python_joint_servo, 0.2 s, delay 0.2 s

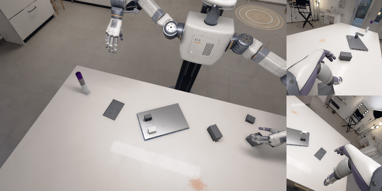R joints 52 126 -31 114 119 -67 4, 343 -486 1169, 0 0 -100, 100 0 0, 96, tips 15 -12 123, 21 106 124, 4 106 125, -13 107 122, -28 104 102. L joints 71 67 -79 61 142 -81 -38, 523 409 912, -41 -54 -73, -80 61 0, 66, tips 15 -6 124, 24 -87 126, 6 -87 126, -10 -40 66, -21 -39 59. Torso joints 646. Base. Camera 1046 -134 1784, -54 -15 -83, -29 96 2
right.servo_j([0.902, 2.200, -0.532, 1.996, 2.077, -1.162, 0.067])
right.gripper.move(0.096)
right.move_thumb(0.015, -0.012, 0.123)
right.move_index(0.021, 0.106, 0.124)
right.move_middle(0.004, 0.106, 0.125)
right.move_ring(-0.013, 0.107, 0.122)
right.move_little(-0.028, 0.104, 0.102)
left.servo_j([1.231, 1.167, -1.373, 1.061, 2.475, -1.414, -0.666])
left.gripper.move(0.066)
left.move_thumb(0.015, -0.006, 0.124)
left.move_index(0.024, -0.087, 0.126)
left.move_middle(0.006, -0.087, 0.126)
left.move_ring(-0.010, -0.040, 0.066)
left.move_little(-0.021, -0.039, 0.059)
torso.move(0.646)
base.move(0.000, 0.000, 0.000)

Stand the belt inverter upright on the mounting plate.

right.servo_j([0.902, 2.197, -0.537, 1.991, 2.076, -1.161, 0.062])
left.servo_j([1.233, 1.166, -1.373, 1.065, 2.473, -1.411, -0.662])
left.move_thumb(0.015, -0.007, 0.125)
left.move_index(0.024, -0.087, 0.125)
base.move(0.000, 0.061, 0.000)
